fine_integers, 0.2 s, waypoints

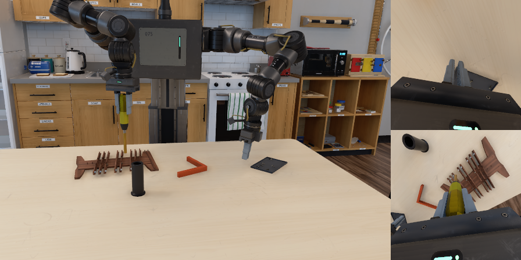R 519 -96 246, 0 0 -100, -24 -97 0, 29. L 426 368 51, -6 -12 -99, -89 45 0, 8. Base. Camera 1677 187 503, -96 -2 -27, -3 100 2
51943,-9612,24558,-31147,3868,44,2863,42629,36759,5053,15835,-25754,1042,800,0,0,0

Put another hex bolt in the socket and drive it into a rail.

52998,-7290,25342,-31227,3188,48,0,41868,41961,5045,16356,-26340,350,900,-20,3,1
